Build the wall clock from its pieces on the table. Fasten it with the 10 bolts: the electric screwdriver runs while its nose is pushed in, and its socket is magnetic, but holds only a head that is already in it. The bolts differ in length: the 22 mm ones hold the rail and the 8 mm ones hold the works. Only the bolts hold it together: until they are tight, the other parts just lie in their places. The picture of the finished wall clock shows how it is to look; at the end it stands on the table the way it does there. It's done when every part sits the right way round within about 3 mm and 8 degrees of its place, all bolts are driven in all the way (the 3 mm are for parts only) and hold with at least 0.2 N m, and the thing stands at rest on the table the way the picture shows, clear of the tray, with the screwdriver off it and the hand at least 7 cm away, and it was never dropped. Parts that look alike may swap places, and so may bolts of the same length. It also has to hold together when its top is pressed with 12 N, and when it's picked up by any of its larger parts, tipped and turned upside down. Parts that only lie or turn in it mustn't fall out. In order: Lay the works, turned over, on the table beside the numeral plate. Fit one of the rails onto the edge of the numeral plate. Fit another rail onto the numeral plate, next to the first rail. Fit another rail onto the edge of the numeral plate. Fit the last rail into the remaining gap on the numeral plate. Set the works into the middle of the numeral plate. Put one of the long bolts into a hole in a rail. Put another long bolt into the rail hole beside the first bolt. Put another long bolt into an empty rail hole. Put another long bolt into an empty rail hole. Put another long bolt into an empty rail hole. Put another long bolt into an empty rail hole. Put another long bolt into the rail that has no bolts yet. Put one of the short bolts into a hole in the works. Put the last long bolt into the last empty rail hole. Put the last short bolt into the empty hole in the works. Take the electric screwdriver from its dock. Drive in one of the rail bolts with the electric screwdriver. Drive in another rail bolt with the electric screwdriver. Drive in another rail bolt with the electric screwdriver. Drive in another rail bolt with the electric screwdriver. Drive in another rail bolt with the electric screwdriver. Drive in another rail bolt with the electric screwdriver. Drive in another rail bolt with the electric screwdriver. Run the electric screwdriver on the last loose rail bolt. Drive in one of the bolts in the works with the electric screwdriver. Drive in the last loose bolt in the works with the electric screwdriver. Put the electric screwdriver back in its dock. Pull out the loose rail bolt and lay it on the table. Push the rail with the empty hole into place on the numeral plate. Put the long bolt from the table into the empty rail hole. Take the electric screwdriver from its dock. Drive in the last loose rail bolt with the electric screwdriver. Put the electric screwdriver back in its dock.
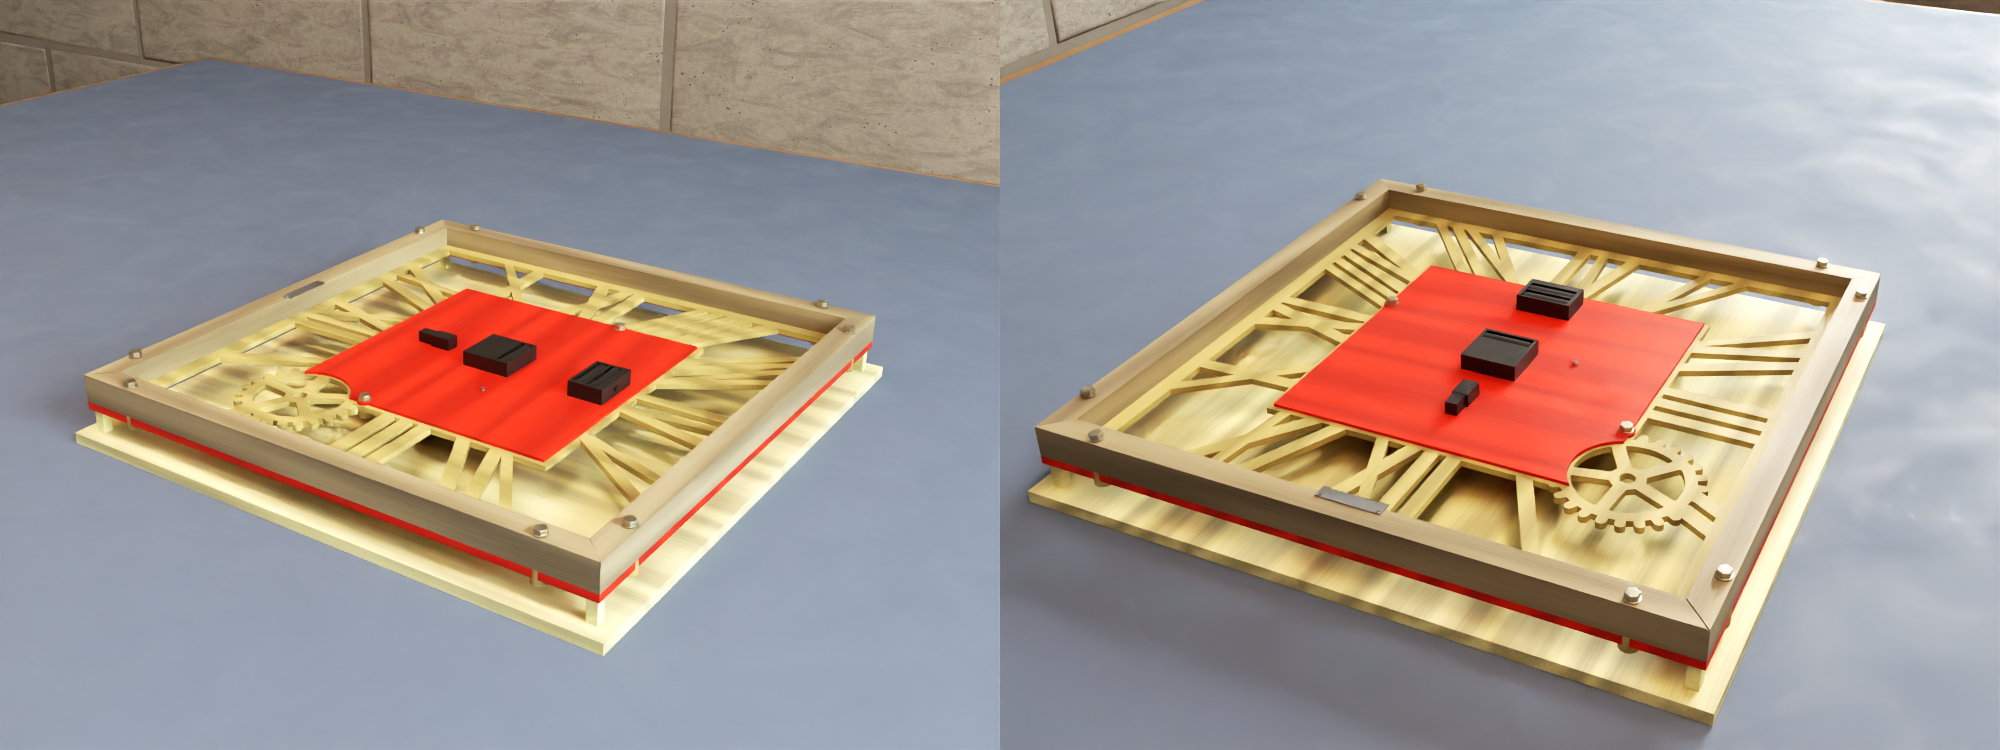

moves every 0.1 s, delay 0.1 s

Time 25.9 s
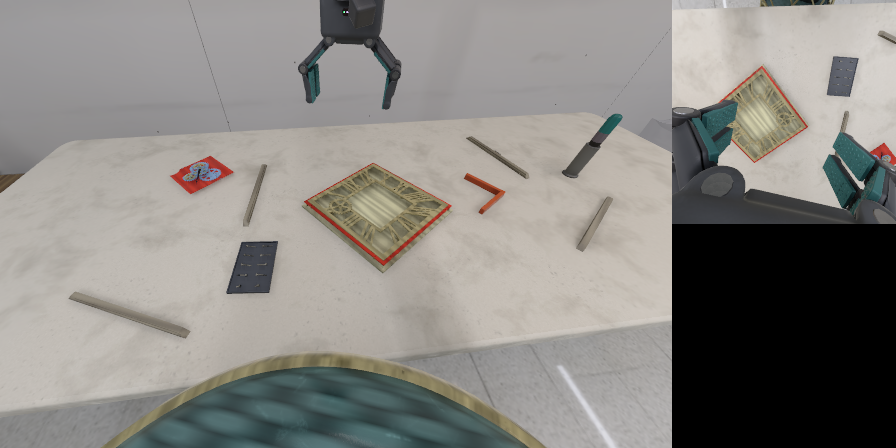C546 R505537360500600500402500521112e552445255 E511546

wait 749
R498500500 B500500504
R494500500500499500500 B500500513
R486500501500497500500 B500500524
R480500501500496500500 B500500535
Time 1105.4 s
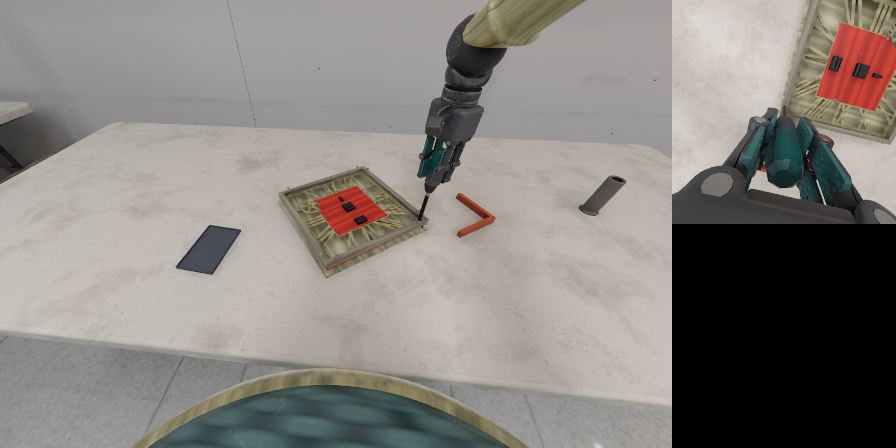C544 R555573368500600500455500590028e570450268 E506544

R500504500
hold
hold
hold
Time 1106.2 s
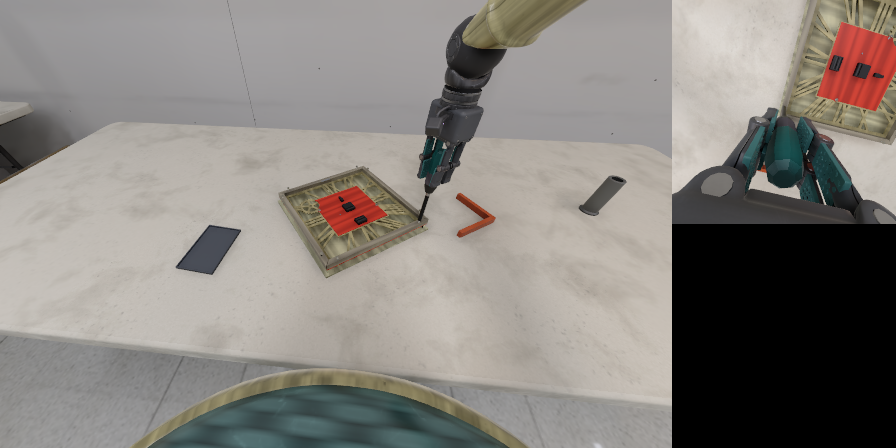C544 R555573368500600500455500590028e570450269 E506544

hold
hold
hold
hold
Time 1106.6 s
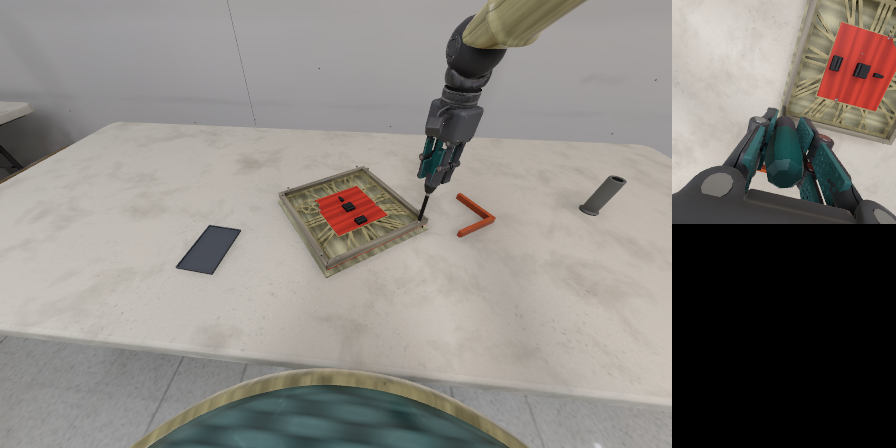C544 R555573368500600500455500590028e570450269 E506544

R500504500
hold
hold
hold
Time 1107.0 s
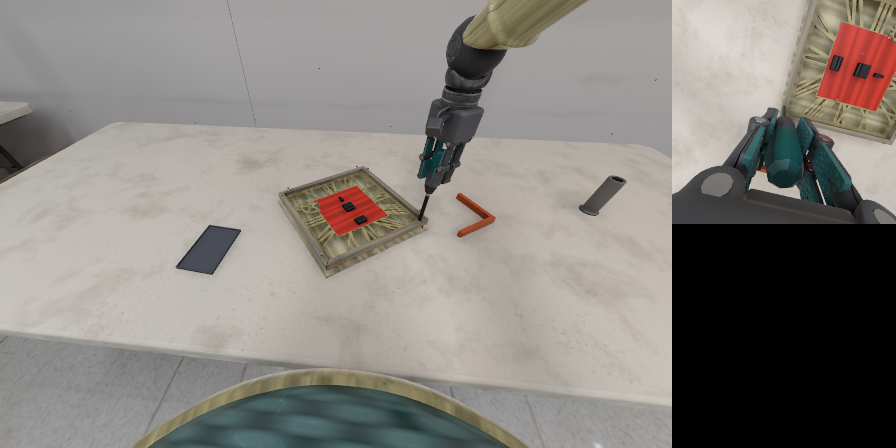C544 R555573368500600500455500590028e570450269 E506544

hold
hold
R500504500
hold
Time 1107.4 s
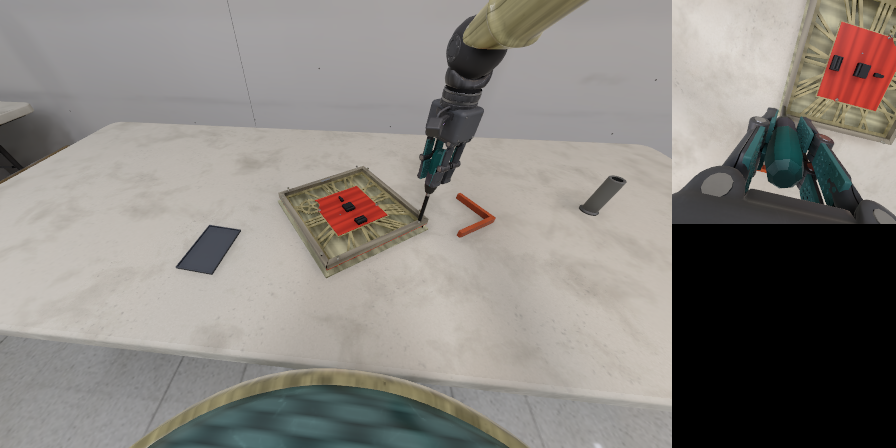C544 R555573368500600500455500590028e570450269 E506544

hold
hold
hold
hold
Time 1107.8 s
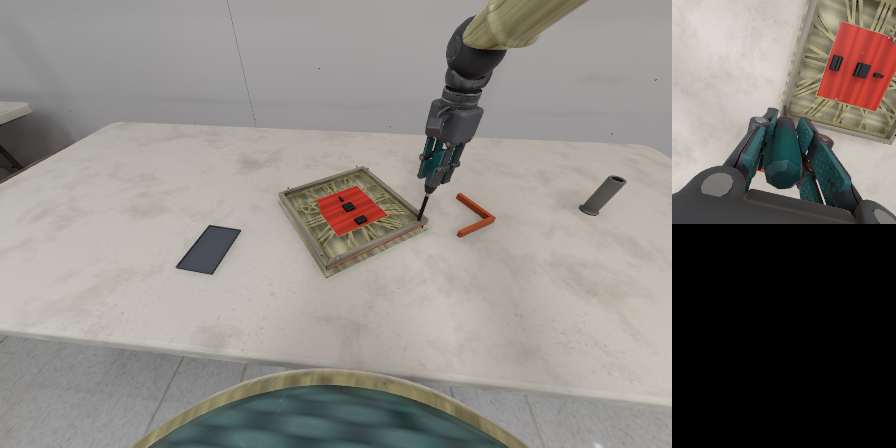C544 R555573368500600500455499590027e570450268 E506544

hold
R499503500
R499504500
hold
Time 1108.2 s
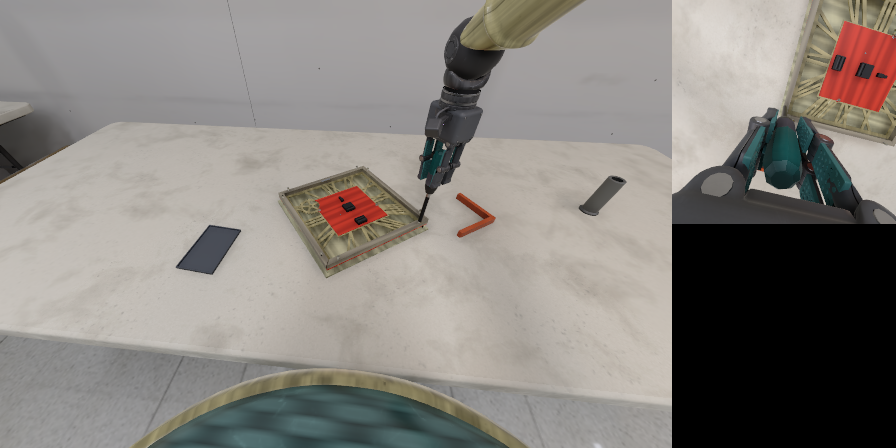C544 R555573368500600498455502589027e570450269 E506544

R500503500
hold
hold
R498503500
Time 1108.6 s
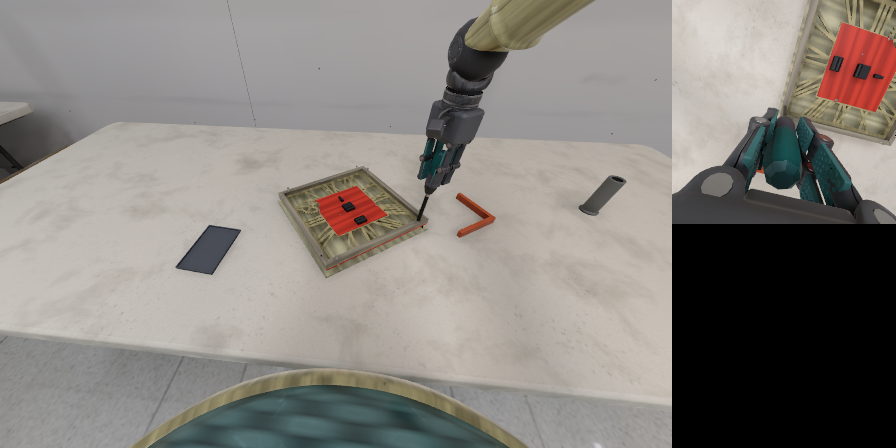C544 R555574368500600501455499589027e569450268 E506544

hold
hold
R502504500
hold
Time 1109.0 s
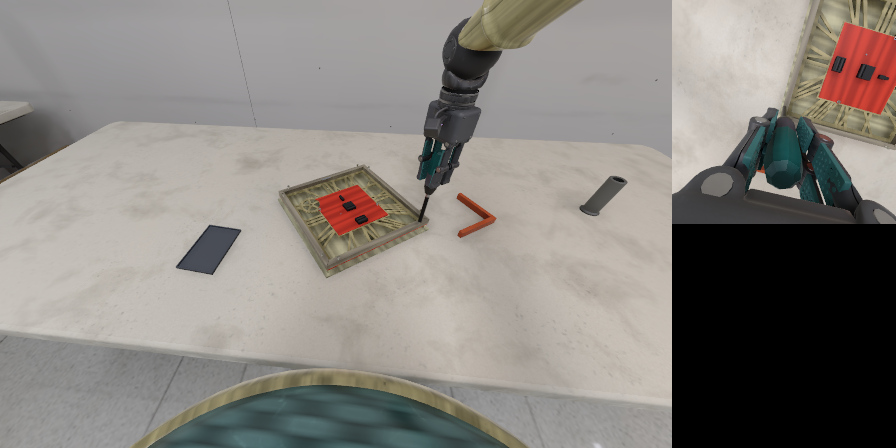C544 R555574368499600498455501589027e572450269 E506544

hold
hold
hold
hold
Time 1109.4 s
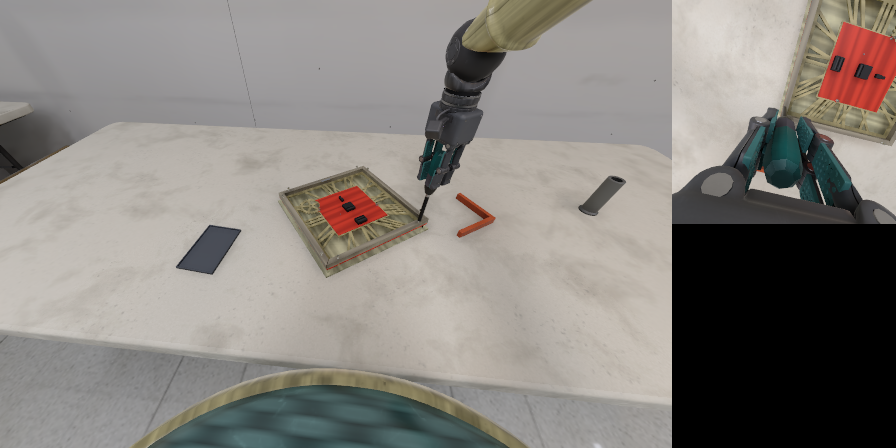C544 R555574368500600500455500589027e570450269 E506544

hold
hold
hold
hold
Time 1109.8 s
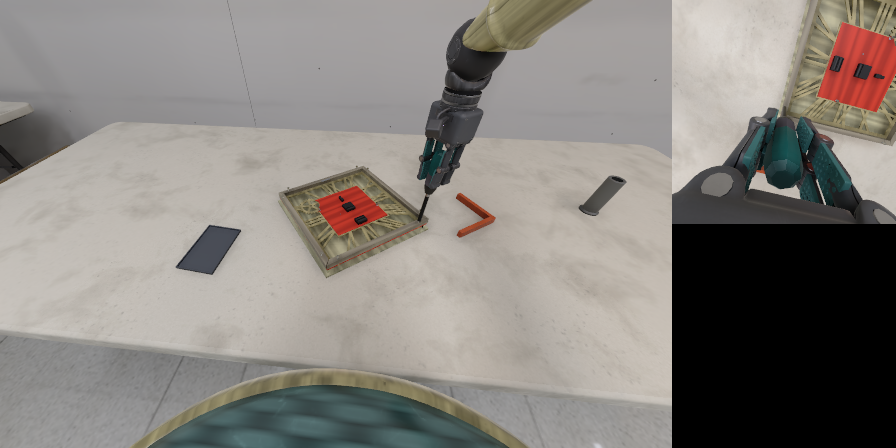C544 R555574368499600500455500590027e570450269 E506544

R500504500
hold
hold
hold
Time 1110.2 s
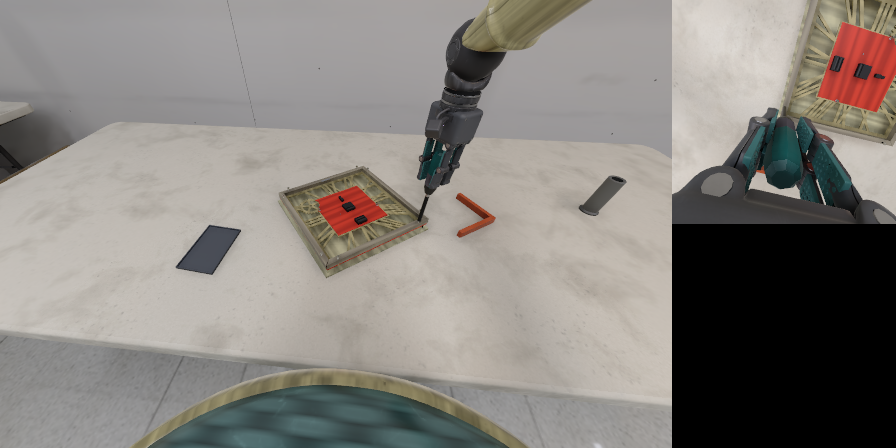C544 R555574368499600500455500590027e570450269 E506544

hold
hold
hold
R500504500
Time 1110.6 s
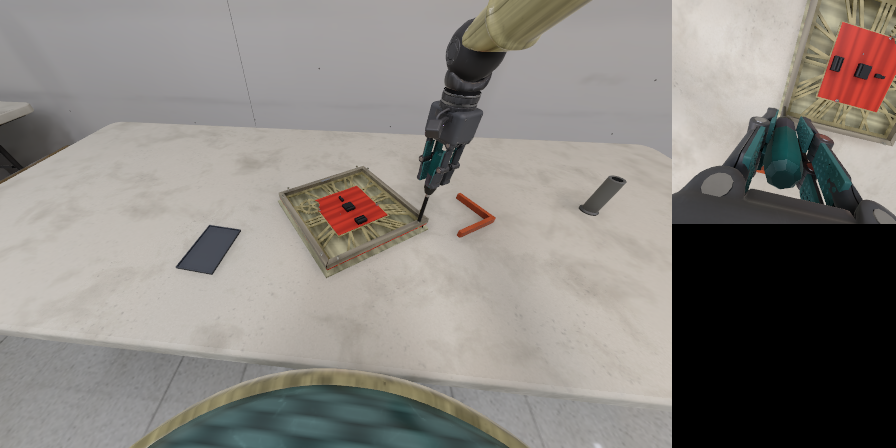C544 R555574368499600500455500590027e570450269 E506544

hold
hold
hold
hold
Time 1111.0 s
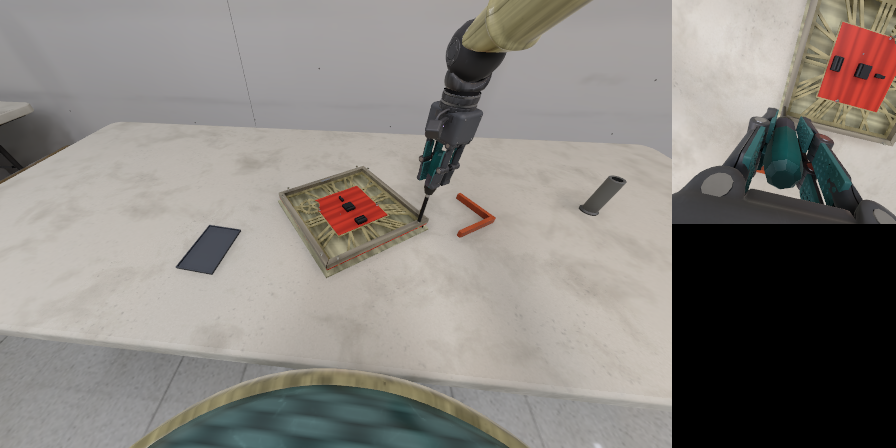C544 R555574368499600500455500590027e570450269 E506544

R500504500
hold
hold
hold
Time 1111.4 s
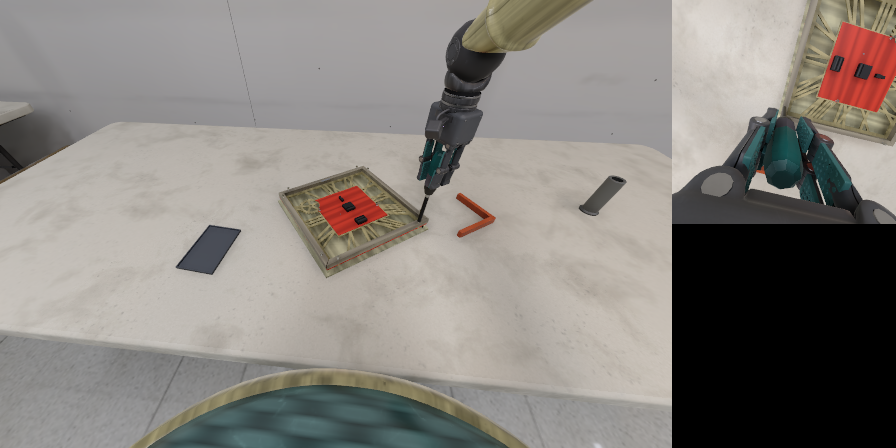C544 R555574368499600500455500590027e570450269 E506544

hold
R500504500
hold
hold
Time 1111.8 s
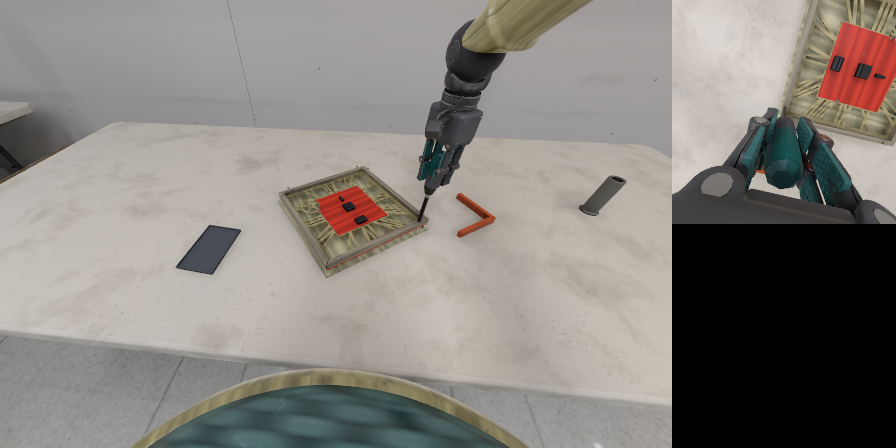C544 R555574368499600500455500590027e570450269 E506544

hold
hold
R500504501
hold
